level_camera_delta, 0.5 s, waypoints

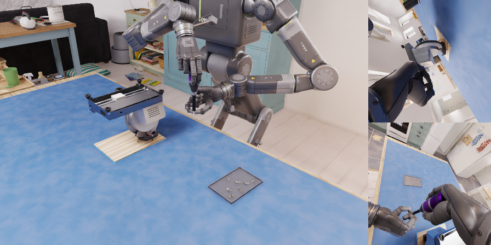R 34 362 954, 5 100 -1, 16 -2 -99, 28, tips 16 27 125, 23 71 125, 6 70 125, -10 43 56, -22 42 51. L 34 488 947, -41 20 -89, 91 -1 -42, 0, tips 19 -41 106, 20 -54 108, 6 -44 67, -10 -42 60, -21 -40 54. Base. Camera 621, 0 49 87, 100 0 0

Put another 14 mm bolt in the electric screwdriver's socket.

R497500502500511499485t502532488i499483495m500485495r500500501l500500500 L500500500t499498499i500502499m500500499r500500500l500500500 B500500500
